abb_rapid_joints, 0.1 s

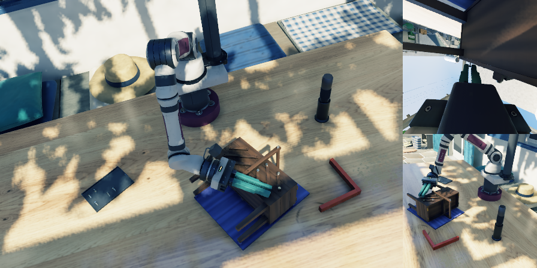R joints 17 52 111 80 86 -10, 490 88 137, 57 79 -22, -82 58 -3, 6. Camera 971 -83 947, -67 5 -74, 24 96 -14
MoveAbsJ [16.6,52.4,110.6,79.6,85.6,-9.8], vmax, fine, tool0;
g_MoveTo 6.0;

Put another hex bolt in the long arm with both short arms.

MoveAbsJ [16.6,52.5,110.5,79.6,85.6,-9.9], vmax, fine, tool0;
g_MoveTo 21.0;
